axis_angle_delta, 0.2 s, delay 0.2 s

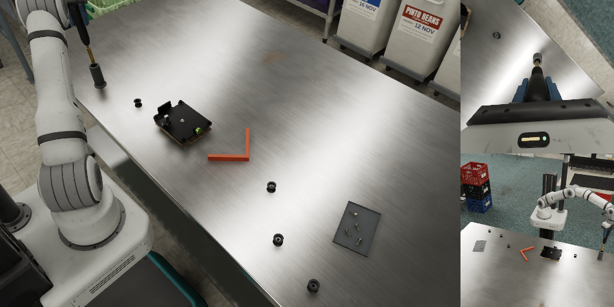R 433 592 269, 0 0 -100, -67 74 0, 34. Base. Camera -43 -594 923, 47 46 -75, 70 -72 -1

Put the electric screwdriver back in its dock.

position: -0.1 0.0 -1.6; rotation: -0.01 0.02 1.00 0.5; gripper: 0.1
base: 0.0 0.0 0.0
